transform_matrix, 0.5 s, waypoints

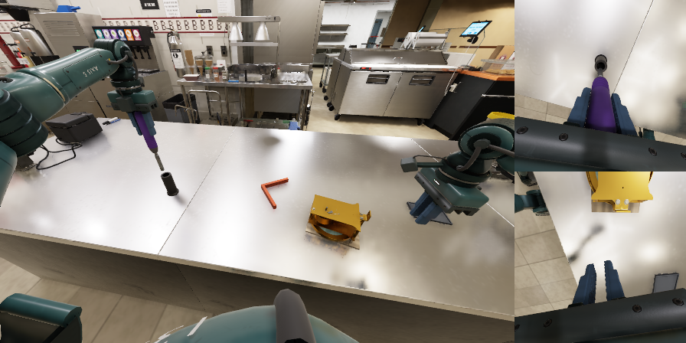R 439 -341 180, 0 0 -100, 100 0 0, 14. L 576 452 284, -1 1 -100, 9 -100 -1, 30. Base. Head 9 38. Camera 115 14 526, 78 12 -62, 15 -99 0
right matrix: 0.000 1.000 -0.004 0.439 1.000 0.000 0.003 -0.341 0.003 -0.004 -1.000 0.180; gripper: 0.014
left matrix: 0.996 0.089 -0.006 0.576 0.089 -0.996 0.006 0.452 -0.006 -0.007 -1.000 0.284; gripper: 0.030
base: 0.000 0.000 0.000
head: 0.156 0.663

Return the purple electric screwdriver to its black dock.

left matrix: 0.985 -0.172 -0.007 0.582 -0.172 -0.985 0.007 0.453 -0.008 -0.006 -1.000 0.275; gripper: 0.015
